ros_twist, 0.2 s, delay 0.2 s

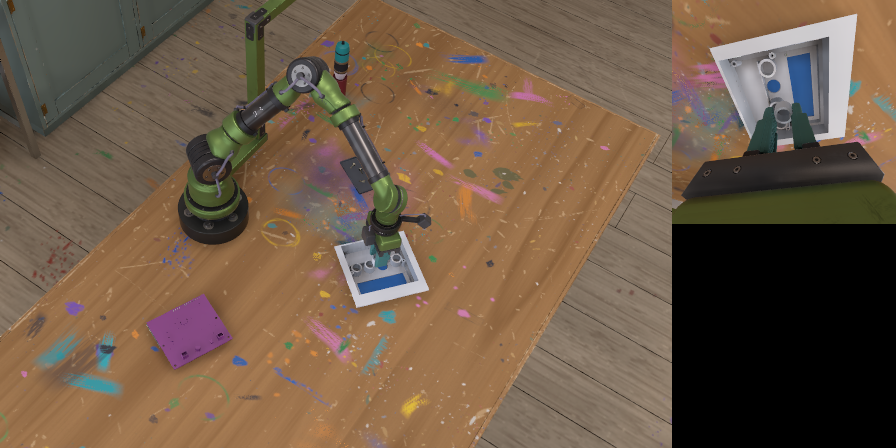R 411 95 77, -1 0 -100, 78 -63 -1, 24. Camera 841 -889 1657, -29 51 -81, 83 56 6

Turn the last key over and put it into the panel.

twist: {linear: {x: 0.000, y: 0.011, z: -0.039}, angular: {x: 0.00, y: 0.00, z: 0.00}}
gripper: {position: 0.019}
